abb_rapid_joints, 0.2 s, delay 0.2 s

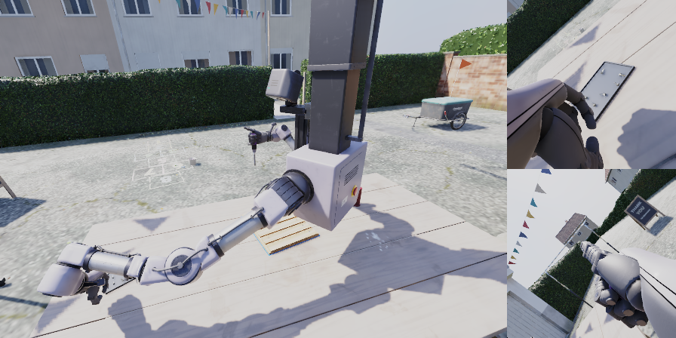R joints 41 32 98 108 -70 48, 570 -199 347, -28 96 2, 96 28 6, 0, tips 65 95 80, 21 35 64, 5 32 59, -11 30 58, -28 41 70. L joints 34 63 51 82 -85 -66, 446 702 46, 0 1 -100, -84 54 0, 2, tips 16 -34 109, 22 -58 110, 5 -44 74, -11 -40 66, -27 -38 60. Torso joints 292. Base. Camera -318 740 734, 62 -67 -41, -75 -66 -5
T_ROB_R: MoveAbsJ [40.7,32.3,98.1,108.0,-70.1,48.0], vmax, fine, tool0;
T_ROB_R: g_MoveTo 0.0;
T_ROB_R: Set_thumb [65.4,95.3,79.9];
T_ROB_R: Set_index [21.0,34.8,64.2];
T_ROB_R: Set_middle [5.0,31.7,59.0];
T_ROB_R: Set_ring [-10.6,30.2,57.6];
T_ROB_R: Set_little [-27.6,41.2,70.1];
T_ROB_L: MoveAbsJ [33.7,62.5,50.5,82.2,-85.3,-65.9], vmax, fine, tool0;
T_ROB_L: g_MoveTo 2.0;
T_ROB_L: Set_thumb [15.6,-34.0,108.7];
T_ROB_L: Set_index [21.9,-58.4,110.1];
T_ROB_L: Set_middle [5.0,-43.7,74.5];
T_ROB_L: Set_ring [-11.3,-39.9,66.1];
T_ROB_L: Set_little [-27.0,-37.6,59.6];
Set_torso [291.6];
Set_base [0.0,0.0,0.0];

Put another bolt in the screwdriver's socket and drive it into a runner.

T_ROB_R: MoveAbsJ [41.2,32.0,97.6,107.8,-70.5,47.8], vmax, fine, tool0;
T_ROB_R: Set_thumb [64.4,95.8,79.9];
T_ROB_R: Set_index [21.0,37.1,61.0];
T_ROB_R: Set_middle [5.0,35.7,56.4];
T_ROB_R: Set_ring [-10.6,32.2,54.8];
T_ROB_R: Set_little [-27.7,41.9,69.6];
T_ROB_L: MoveAbsJ [34.1,62.3,50.2,81.9,-85.4,-66.1], vmax, fine, tool0;
T_ROB_L: g_MoveTo 1.6;
T_ROB_L: Set_thumb [15.7,-34.0,108.7];
T_ROB_L: Set_index [21.9,-57.7,109.6];
T_ROB_L: Set_middle [5.0,-43.7,74.9];
T_ROB_L: Set_ring [-11.3,-39.9,66.8];
T_ROB_L: Set_little [-27.1,-37.7,60.4];
Set_base [-34.3,31.3,-9.1];
